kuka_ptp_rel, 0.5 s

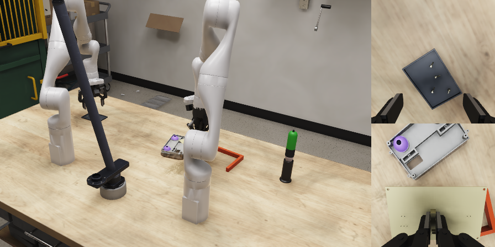R joints 12 22 -19 120 8 38 31, 371 -161 129, 1 5 -100, 92 -39 -1, 7. L joints -25 34 2 109 -2 37 147, 441 512 73, 0 0 -100, -87 50 0, 85. Camera -912 -861 917, 77 46 -45, 52 -85 2

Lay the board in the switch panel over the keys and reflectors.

R: PTP_REL {A1 10.53, A2 10.98, A3 -4.27, A4 -15.45, A5 9.65, A6 7.74, A7 9.02}
R: GRIP(0.4)
